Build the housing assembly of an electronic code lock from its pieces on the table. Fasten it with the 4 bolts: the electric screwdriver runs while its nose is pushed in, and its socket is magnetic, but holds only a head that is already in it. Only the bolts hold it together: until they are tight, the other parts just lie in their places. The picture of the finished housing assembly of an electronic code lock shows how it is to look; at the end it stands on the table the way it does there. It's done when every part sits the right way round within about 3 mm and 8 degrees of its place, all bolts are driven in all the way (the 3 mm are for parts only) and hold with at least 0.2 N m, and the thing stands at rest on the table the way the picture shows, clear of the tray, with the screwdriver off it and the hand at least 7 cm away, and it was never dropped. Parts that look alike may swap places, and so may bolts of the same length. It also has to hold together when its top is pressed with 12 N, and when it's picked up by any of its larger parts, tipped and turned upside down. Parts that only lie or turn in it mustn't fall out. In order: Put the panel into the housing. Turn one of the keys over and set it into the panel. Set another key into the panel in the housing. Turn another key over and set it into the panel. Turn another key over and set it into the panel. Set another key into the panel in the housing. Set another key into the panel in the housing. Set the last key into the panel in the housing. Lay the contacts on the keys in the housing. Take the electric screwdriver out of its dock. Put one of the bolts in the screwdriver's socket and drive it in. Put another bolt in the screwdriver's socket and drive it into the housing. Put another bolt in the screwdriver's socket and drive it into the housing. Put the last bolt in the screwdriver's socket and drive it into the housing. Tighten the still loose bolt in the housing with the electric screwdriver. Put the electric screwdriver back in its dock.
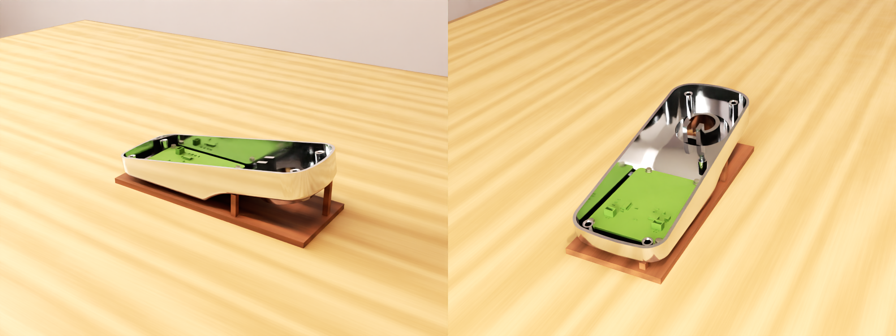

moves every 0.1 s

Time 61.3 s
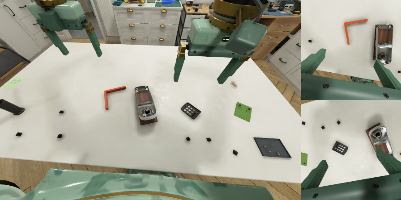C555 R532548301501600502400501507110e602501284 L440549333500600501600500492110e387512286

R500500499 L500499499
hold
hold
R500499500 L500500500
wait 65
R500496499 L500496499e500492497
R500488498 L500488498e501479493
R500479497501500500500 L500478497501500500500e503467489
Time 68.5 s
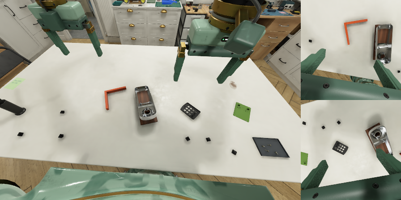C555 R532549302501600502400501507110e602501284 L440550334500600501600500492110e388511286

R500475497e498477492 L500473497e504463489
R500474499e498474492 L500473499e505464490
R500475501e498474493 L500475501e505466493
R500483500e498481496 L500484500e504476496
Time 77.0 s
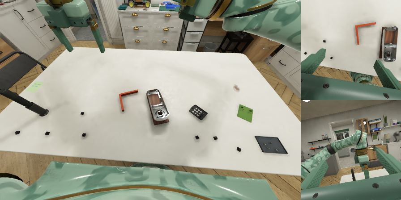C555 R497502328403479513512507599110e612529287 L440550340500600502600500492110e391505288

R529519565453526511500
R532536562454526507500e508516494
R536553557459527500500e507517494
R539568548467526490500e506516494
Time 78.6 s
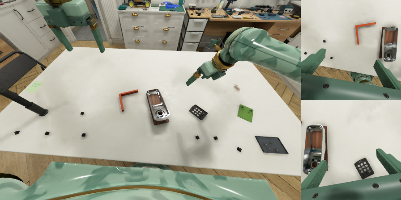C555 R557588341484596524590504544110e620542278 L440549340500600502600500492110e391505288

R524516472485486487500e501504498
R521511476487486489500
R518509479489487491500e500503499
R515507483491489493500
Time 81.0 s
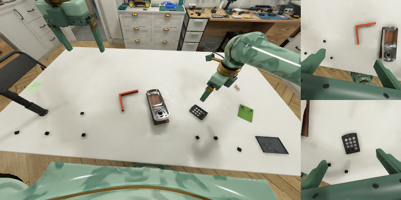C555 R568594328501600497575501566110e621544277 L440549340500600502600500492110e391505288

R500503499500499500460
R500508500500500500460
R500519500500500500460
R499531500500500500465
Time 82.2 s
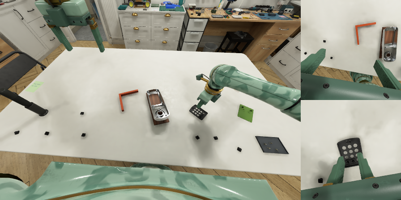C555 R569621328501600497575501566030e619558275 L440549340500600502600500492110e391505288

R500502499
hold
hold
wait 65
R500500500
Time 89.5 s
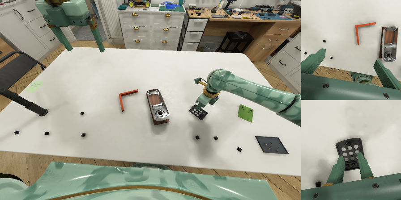C555 R569627327502600495575502566030e618560275 L440549340500600502600500492110e391505288

R502524497498500498500
R501519498
R500512499
R499507499
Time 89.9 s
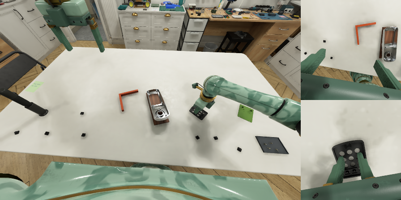C555 R569634326503600494575502566030e616564275 L440549340500600502600500492110e391505288

R500503500
R500501500
hold
R500500499500500500519
hold
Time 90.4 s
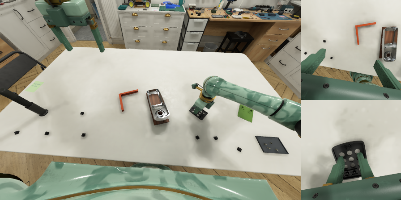C555 R569635326503600494575502566042e616565275 L440549340500600502600500492110e391505288

hold
R500500500
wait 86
R500498499 L497500498500500500460
R500493499 L491502495500501500460
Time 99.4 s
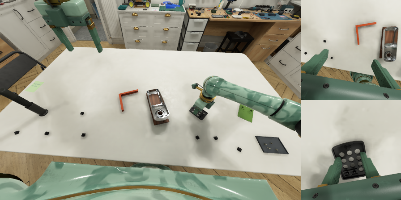C555 R569635326503600494575502566043e616565275 L439549339500600502600500492083e390505287

R499484500 L480506490500501500460
R497473501500501500500 L468511484500502500460
R489465503500504500500 L459516479500503500466
R477464508501506500500 L456518478500504500500
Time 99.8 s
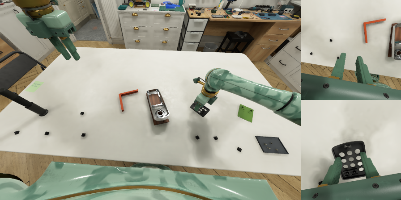C555 R566623327503600494577501563043e617560276 L426555333501600502599500488024e381510280

R465469513501508500500 L456519478500504500500
R458477516501509500500 L455520479500504500500
R455485517500511501500 L455520479499504500500
R453491517501511501500 L455518479499504501500
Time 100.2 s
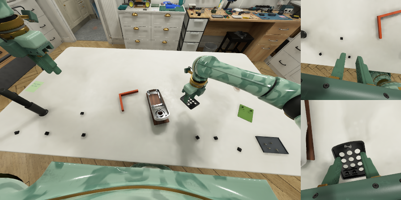C555 R549615333502600495586501552043e607556287 L408563324501600502598499482024e369521265

R452495516501511501500 L455517480500505501500
R451497516501511500500 L455518479500505501500
R451500517501511500500 L455520479499505500500
R452502517502511501500 L455522479499505500500
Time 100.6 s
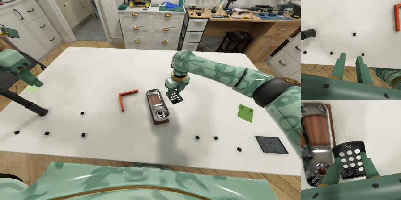C555 R529614340501600495593501538043e590556298 L389571315501600502597499475024e363531250

R453504517502510501500 L455522480500505501500
R454506516502509501500 L456522479500505501500
R458507514501508501500 L455523480500505500500
R467508511501506501500 L455523480500505500500
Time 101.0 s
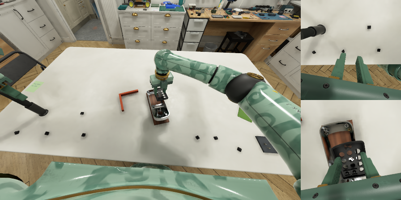C555 R510616346500600496597501525043e571557303 L370581306502600502595499468024e362538236

R478508508501504501500 L455523481500505501500e501517477
R488509505e485503500 L456523481500505501500
R494508503 L457524482500505501500e503517484
R498505501501500500500 L458524482500505501500
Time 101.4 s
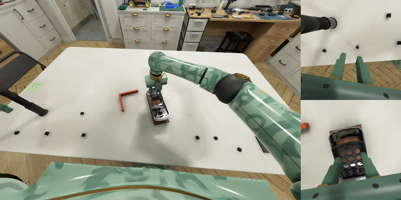C555 R505620348499600497597502523043e563557303 L352591298501600502592499461024e363544227

L458527483500504501500
R501501500 L458527487500504501500e503512495
L459529488500504501500
L460531488501504501500
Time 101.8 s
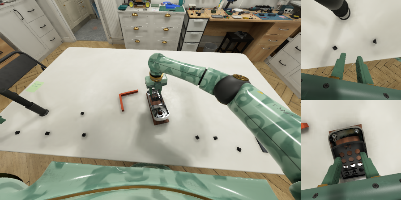C555 R505621348499600498597501523043e562559303 L335604292501600501589499455024e364550225

L463534490501504501500
L468536496501504500500
L475533501
L483525505501502501500
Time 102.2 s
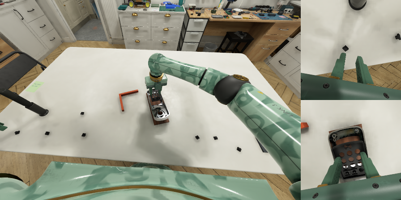C555 R505621348499600497597501523043e562559303 L323618290502600501587498451024e363550230

L491517507501501502500e498487516
L496510506
L499506504
L500504502
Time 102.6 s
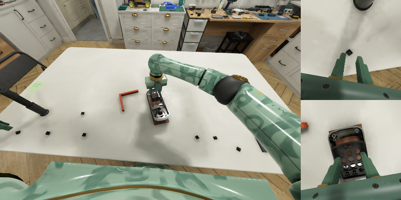C555 R505622348499600497597501523043e562559303 L321624292501600502587500450024e363546236

L500502501
L500500500500500500500
hold
hold
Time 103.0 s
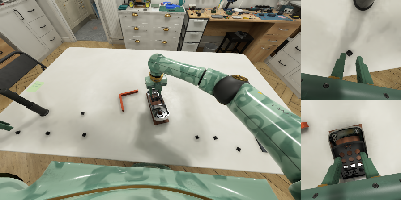C555 R505622348499600497597501523043e562559303 L321624292501600501587500450024e362545237

hold
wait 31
R499501500
R499505501499500500500
R498510501498501500500
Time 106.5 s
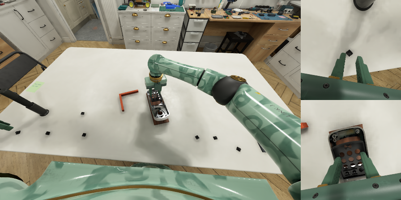C555 R505623349499600496597502523043e561559303 L321624292501600501587500450024e362545237

R499515501497501500500
R499517500496501500500
R500515499
R500511498499500499500
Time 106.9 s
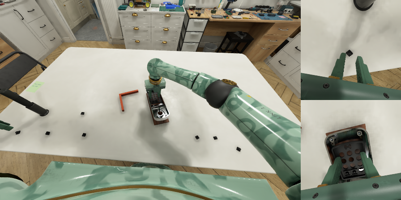C555 R505630349499600492598502522043e556562301 L321624292501600501587500450024e362545237

R501507499
R500504499500500500500
R500503500
R500503500
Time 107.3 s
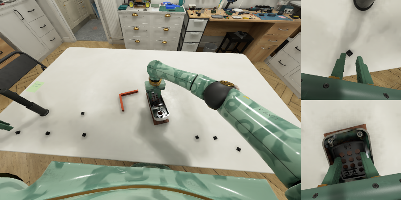C555 R505632349500600492598502522043e555563301 L321624292501600501587500450024e362545237

hold
R500500500
R500500501
R500500501501500500500
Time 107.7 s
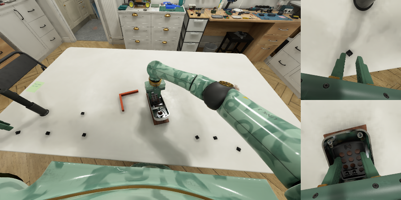C555 R505633349500600492598502521043e555564301 L321624292501600501587500450024e362545237

R500500501502500500500
R500500500503500501500
R500500500503500501500
R500500500503500501500
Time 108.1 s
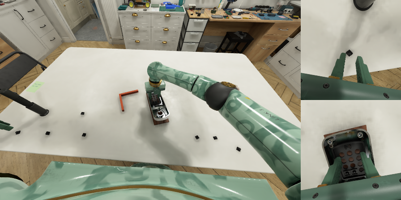C555 R505633349499600495598502522043e557564301 L321624292501600501587500450024e362545237

R500500500
R500501500501500500500
hold
R500502499
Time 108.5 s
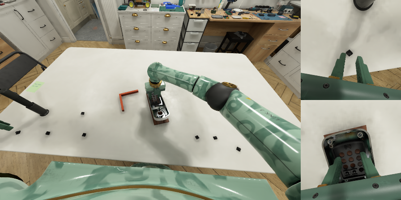C555 R505633349499600497598502522043e558565301 L321624292501600501587500450024e362545237

hold
hold
hold
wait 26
R501500499500500500490
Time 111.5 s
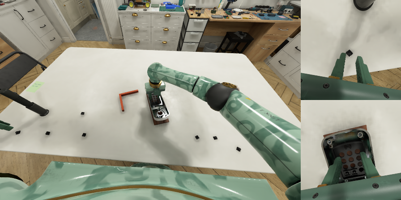C555 R505633349499600497598502522043e558565300 L321624292501600501587500450024e362545237

R500500499500500500490
R500500500500500500495
hold
hold
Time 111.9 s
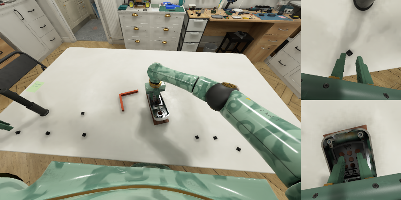C555 R505634349499600497598502522028e558565300 L321624292501600501587500450024e362545237

hold
R500499500
R500497500
R500493500
R500489500
R500485500
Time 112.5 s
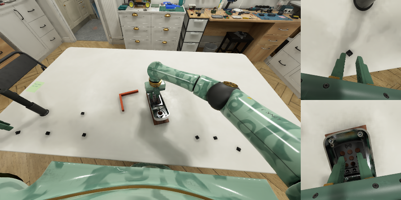C555 R504631349499600497598502522028e559564301 L321624292501600501587500450024e362545237

R500485500
R500488500
R500493499
hold
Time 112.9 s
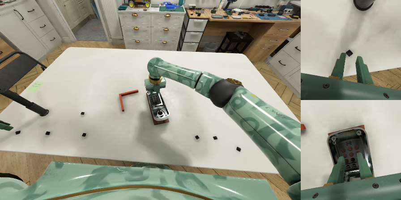C555 R504626349499600497598502522028e560562302 L321624292501600501587500450024e362545237

hold
hold
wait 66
L500500499500498500496
L498503497500491500500
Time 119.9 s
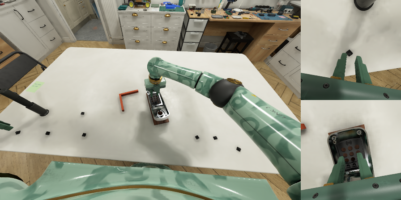C555 R504626349499600497598502522028e560562302 L321624292501600501588500452020e362545237

L497506496500484500500
L497508495500477500500
L497508496500474500500
L498509496500472501500
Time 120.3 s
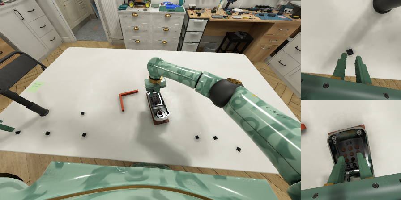C555 R504626349499600497598502522028e560562302 L319628290500600501599500484020e362542239

L499509497500472501500
L499509497501472500500
L499509498500473500500
L499511499500474500500
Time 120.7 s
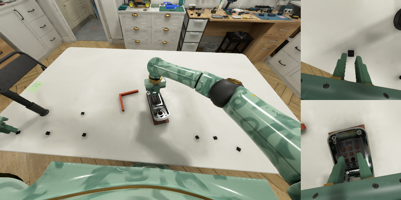C555 R504626349499600497598502522028e560562302 L319632289499600501597500524020e362540242

L500512499500478500500e501501510
L500510499500487500500
L500506500
L500503500
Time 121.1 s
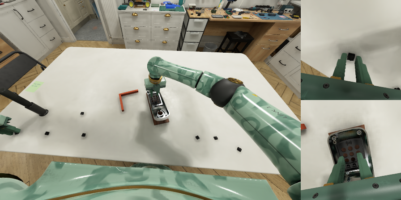C555 R504625348499600497598502522028e560561302 L319635289499600501592500540020e363540245

hold
hold
L500499500500500500488
hold
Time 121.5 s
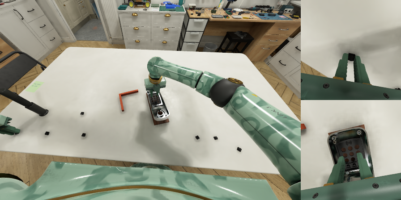C555 R504626348499600497598502522028e560561302 L319635289499600501592500539011e363540246

hold
L500500499
hold
L501500499500500500497
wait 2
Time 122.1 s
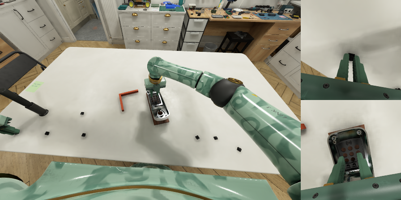C555 R504626348499600497598502522028e560561302 L319636289499600501592500540011e363540246

hold
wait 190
R500498500500501501496 L500498500
R500492500501502502500 L501494500
R500485499501504504500 L501486500
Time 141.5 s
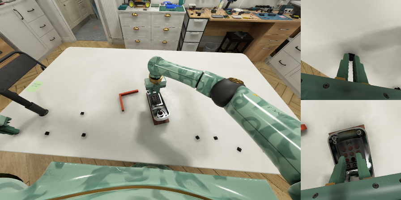C555 R504624348498600497598503520024e561561302 L319635289499600501592500539011e363540245

R499480497500511509500 L501472500
R498479496499518515500 L501459500500502500500e498500471
R498480495498521518500 L503451500500508500500
R498482493496521518500 L508448501500514500500
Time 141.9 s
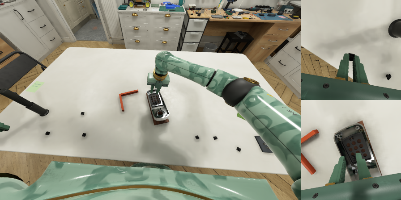C555 R504617348479598499598521499024e572561301 L320620290499600502594500535011e362541234

R498485492495520518500 L517451504500518500500
R499485493494520519500 L527455507500520500500
R499485492493519519500 L537461509499522500500
R499485492491519519500 L545467509499524500500
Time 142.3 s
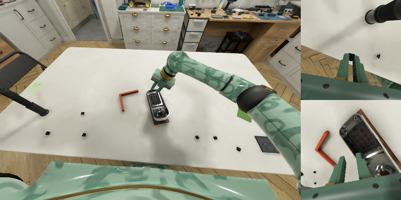C555 R503611345454589501584544469024e584564297 L330601292499600502600501508011e362541226

R499486491490518519500 L550475510499525499500
R500487491489517518500 L553482510499526499500
R500487490488516518500 L554486511499528499500
R500487490487516519500 L555489511500529499500e499500506
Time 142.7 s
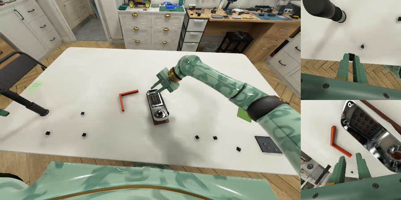C555 R503605341433574502560555442024e593569291 L350593297499600502596502471011e363540224

R500488490486515519500 L555491512500529499500
R500488490485514519500 L555493512499529499500
R499487489485513519500 L556494512499529498500
R499488489484511519500 L557496512499529498500
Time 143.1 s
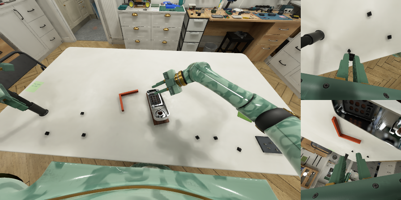C555 R503600336416555504530552420024e600575283 L373589302500600502577501436011e362538229

R499487489483510520500 L557498510499529499500
R500487488482509520500 L556499509500528499500
R500487487482508520500 L555499509500527499500
R499486486482507519500 L555500509500527498500
